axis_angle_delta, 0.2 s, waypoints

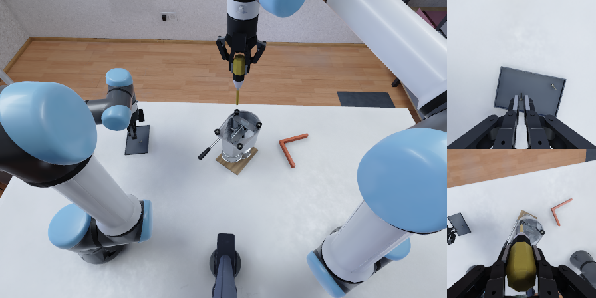R 480 -25 403, -2 0 -100, -16 -99 1, 34. L 463 391 71, -5 15 -99, 94 34 0, 8. Camera -91 2 850, 53 2 -85, 3 -100 0

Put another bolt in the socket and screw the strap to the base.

right position: 0.0 0.0 -0.1; rotation: -0.03 -0.16 0.99 0.7; gripper: 2.4
left position: 0.1 -0.1 -0.2; rotation: 0.02 0.98 -0.21 0.6; gripper: 0.9
